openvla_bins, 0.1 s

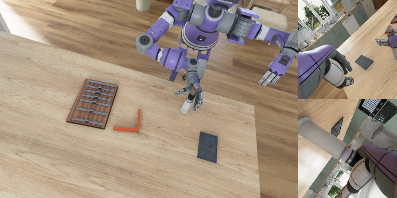R 185 10 967, -65 63 -43, 75 62 -23, 96, tips 15 -12 123, 21 106 124, 4 106 125, -12 106 122. L 533 -82 900, -23 68 70, 54 -51 67, 15, tips 15 -32 125, 24 -62 126, 7 -62 125, -10 -40 66. Base. Camera 902, 13 -58 -81

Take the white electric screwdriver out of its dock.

127 129 128 128 128 128 254 128 128 128 128 128 128 128 128 128 128 128 128 128 128 128 128 128 128 40 128 128 128 128 128 128 128 128 128 128 128 128 128 128 128
